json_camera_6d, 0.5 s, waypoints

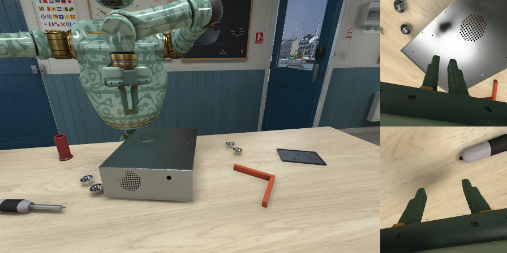R -583 129 418, 0 93 36, 99 7 -16, 60. L -173 -48 520, 1 94 35, 83 -20 52, 16. Base. Camera 364, -1 -94 -35
{"right": {"position": [-0.583, 0.129, 0.418], "rotation": [0.170, -0.357, 0.919, 0.985, 0.066, -0.157], "gripper": 0.060}, "left": {"position": [-0.173, -0.048, 0.520], "rotation": [-0.553, -0.286, 0.782, 0.833, -0.202, 0.515], "gripper": 0.016}, "base": [0.000, 0.000, 0.000]}

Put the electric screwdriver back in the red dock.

{"right": {"position": [-0.544, 0.122, 0.423], "rotation": [-0.347, -0.251, 0.904, 0.911, -0.317, 0.262], "gripper": 0.060}, "left": {"position": [-0.173, -0.048, 0.520], "rotation": [-0.553, -0.285, 0.783, 0.833, -0.202, 0.515], "gripper": 0.016}, "base": [0.000, 0.000, 0.000]}
